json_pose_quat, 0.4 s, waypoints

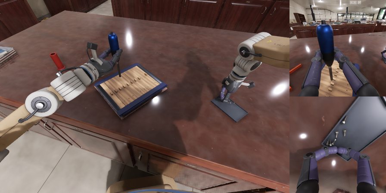R 474 -474 6, 0 0 -100, -89 46 0, 0, tips 0 -8 129, 0 6 129. L 572 20 263, 78 -62 -7, -62 -78 3, 21, tips 0 -9 150, 0 -46 156. Base. Head -8 50. Camera 104 -12 543, 63 -9 -77, -14 -99 0
{"right": {"position": [0.474, -0.474, 0.006], "rotation": [0.001, 0.520, -0.854, 0.001], "gripper": 0.000, "thumb": [0.000, -0.008, 0.129], "index": [0.000, 0.006, 0.129]}, "left": {"position": [0.572, 0.020, 0.263], "rotation": [0.233, 0.694, -0.231, 0.641], "gripper": 0.021, "thumb": [0.000, -0.009, 0.150], "index": [0.000, -0.046, 0.156]}, "base": [0.000, 0.000, 0.000], "head": [-0.138, 0.874]}

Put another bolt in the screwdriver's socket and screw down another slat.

{"right": {"position": [0.470, -0.472, 0.005], "thumb": [0.000, -0.007, 0.129], "index": [0.000, 0.005, 0.129]}, "left": {"position": [0.572, 0.020, 0.264], "rotation": [0.232, 0.693, -0.232, 0.641], "gripper": 0.006, "thumb": [0.001, -0.062, 0.101], "index": [-0.001, 0.026, 0.139]}, "head": [-0.137, 0.874]}
